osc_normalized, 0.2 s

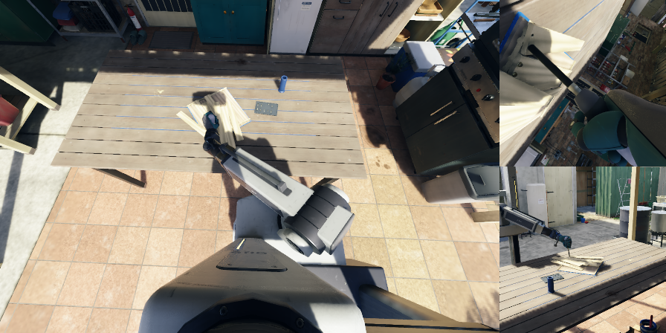R 583 364 147, 87 -45 -19, 45 89 -5, 0, tips 35 65 102, 19 32 74, 5 29 74, -8 26 69, -20 27 70. Base. Camera 9 175 884, 36 1 -93, 3 -100 0

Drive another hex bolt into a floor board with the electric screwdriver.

[0.000, 0.000, 0.000, 0.000, 0.000, 0.000, 1.00, 0.000, 0.000, 0.000, 0.000, 0.000, 0.000, 0.000, 0.000, 0.000, 0.002, 0.001, -0.007, 0.000, 0.000, 0.000, 0.000, 0.000, 0.000]
